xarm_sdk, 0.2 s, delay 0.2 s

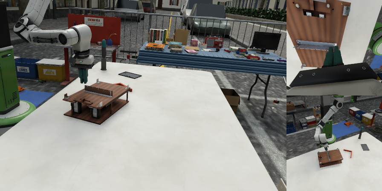R 654 -354 903, -1 15 -99, -100 -6 0, 6. Base. Camera 1058 -1394 1266, -10 93 -36, 99 13 7
arm.set_servo_cartesian([653.5, -354.2, 902.8, 179.9, 8.8, -86.5])
arm.set_gripper_position(52)
base.move(0.0, 0.0, 0.0)

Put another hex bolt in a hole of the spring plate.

arm.set_servo_cartesian([654.2, -355.5, 899.5, 180.1, 5.7, -86.4])
arm.set_gripper_position(1)
